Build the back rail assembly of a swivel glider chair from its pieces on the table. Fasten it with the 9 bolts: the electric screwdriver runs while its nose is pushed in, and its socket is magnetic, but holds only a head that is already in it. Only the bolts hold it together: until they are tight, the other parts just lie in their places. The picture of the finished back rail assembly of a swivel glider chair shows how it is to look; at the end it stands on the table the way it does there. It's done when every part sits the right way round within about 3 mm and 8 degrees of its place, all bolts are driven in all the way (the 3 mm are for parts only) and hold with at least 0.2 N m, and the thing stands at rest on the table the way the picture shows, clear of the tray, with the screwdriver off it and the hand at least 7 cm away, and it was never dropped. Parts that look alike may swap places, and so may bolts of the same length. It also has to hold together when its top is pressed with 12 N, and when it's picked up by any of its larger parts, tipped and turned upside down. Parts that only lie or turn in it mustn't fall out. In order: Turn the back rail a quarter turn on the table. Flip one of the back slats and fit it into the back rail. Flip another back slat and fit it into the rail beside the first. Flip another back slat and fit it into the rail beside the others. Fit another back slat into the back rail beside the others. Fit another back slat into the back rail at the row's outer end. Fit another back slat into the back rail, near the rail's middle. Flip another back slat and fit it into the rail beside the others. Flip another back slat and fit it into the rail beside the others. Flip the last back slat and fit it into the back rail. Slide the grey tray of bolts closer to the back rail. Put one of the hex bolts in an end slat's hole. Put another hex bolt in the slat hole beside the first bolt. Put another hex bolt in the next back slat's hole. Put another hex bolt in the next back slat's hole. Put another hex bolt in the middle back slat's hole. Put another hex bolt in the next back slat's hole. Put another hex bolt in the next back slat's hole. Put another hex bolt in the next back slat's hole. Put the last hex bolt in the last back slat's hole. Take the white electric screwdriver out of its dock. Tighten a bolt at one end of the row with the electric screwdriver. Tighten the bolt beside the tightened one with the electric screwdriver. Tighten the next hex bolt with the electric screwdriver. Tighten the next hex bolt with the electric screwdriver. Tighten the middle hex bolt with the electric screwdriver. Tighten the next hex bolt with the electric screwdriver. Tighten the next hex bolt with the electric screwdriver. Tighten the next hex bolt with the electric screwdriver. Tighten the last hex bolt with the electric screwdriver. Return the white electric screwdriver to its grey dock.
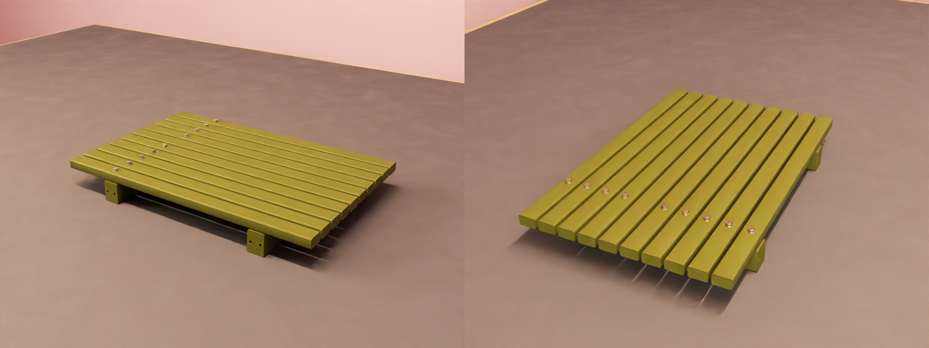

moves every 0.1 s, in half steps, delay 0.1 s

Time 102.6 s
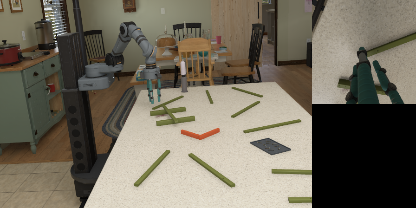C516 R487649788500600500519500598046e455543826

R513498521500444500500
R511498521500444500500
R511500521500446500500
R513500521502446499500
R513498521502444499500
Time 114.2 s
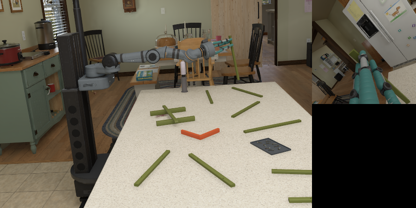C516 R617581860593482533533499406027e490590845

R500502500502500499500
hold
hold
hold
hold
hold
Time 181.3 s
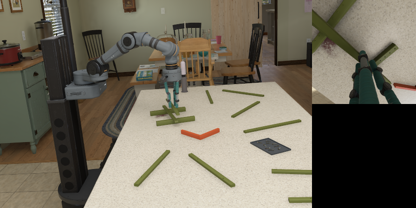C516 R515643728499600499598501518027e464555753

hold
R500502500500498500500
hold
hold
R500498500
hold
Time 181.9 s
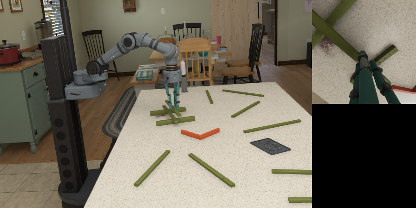C516 R515644727500600499598500520027e464555753

hold
R500500500
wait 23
R501504502
R500510504497500499500
R500516504496500500500
R502522504493500499500
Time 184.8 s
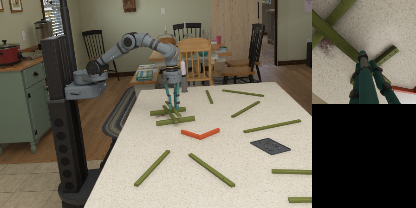C516 R515646728500600497598500520027e464555754

R502522504
R501514502496500500500
R500508500
R500504500
R500502500
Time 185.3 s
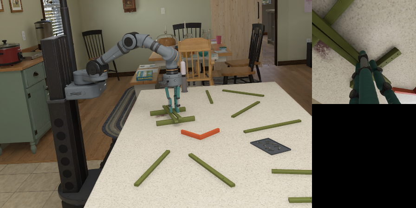C516 R515649728501600494598501520027e465555755

R500502500
R500502500
R500502500
hold
R500502500
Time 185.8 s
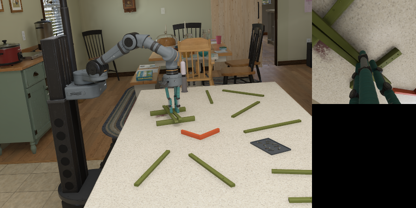C516 R515650728501600495598501520027e465555755

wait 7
R500502500498500501515
R500502500498500501508
hold
hold
hold
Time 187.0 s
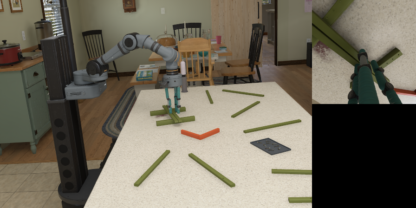C516 R515650728500600494598501519035e465555755

hold
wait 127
R500498500500500500505
R500492500
R500484500
R499470503500502500500
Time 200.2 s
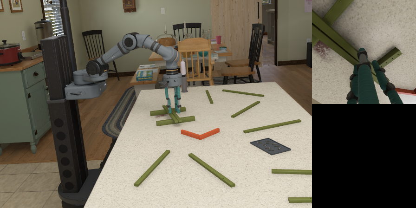C516 R515649728500600494598501519041e464555755

R499460503500504500496
R497460503502506499500
R495466504504508498500
R495480504504510498500
R495492504502508499500
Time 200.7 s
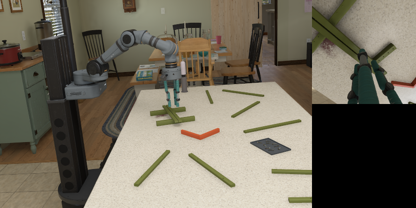C516 R515639729501600495599500514036e462550756

R497498503503504501500
hold
hold
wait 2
B500499500
B500495500
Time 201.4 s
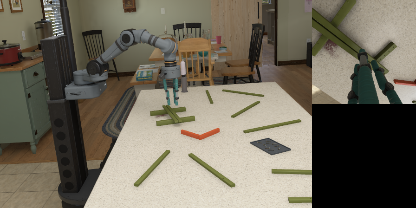C516 R514639730501600497599500511036e462550756

B500489500
B500483500
B500478500
B500473500
B500468500
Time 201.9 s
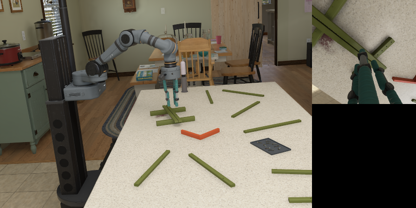C516 R514639722501600497599500511036e461550746

B500463500
B500458501
B500454501
B500450500
B500447500
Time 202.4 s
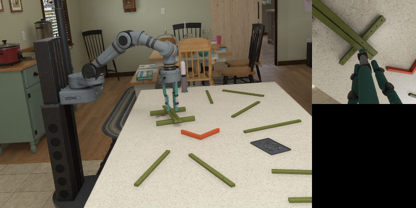C516 R512639700501600497599500512036e459550723

B500443500
B500439500
B500436500
B499434501
B499432501
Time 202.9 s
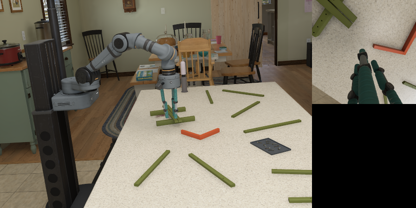C516 R510639667501600497599500512036e457550689

B500430501
B500428500
B500427500
B500426500
B500426501
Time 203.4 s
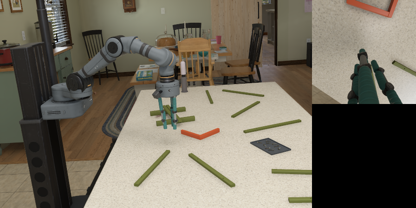C516 R507639628501600497599500512036e454550650

B500426501
B499427500
B499428500
B500430500
B500431501
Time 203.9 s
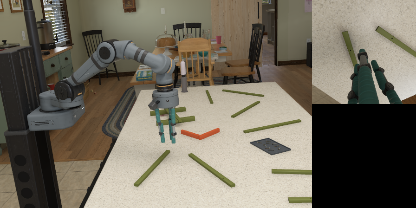C516 R504639588501600497599500512036e451550610

B500433501
B500436500
B499439500
B499441500
B500445500
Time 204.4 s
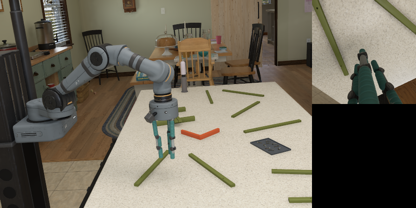C516 R501639553501600497599500512036e449550576

B500449500
B500453501
B500457501
B499462500
B500467500
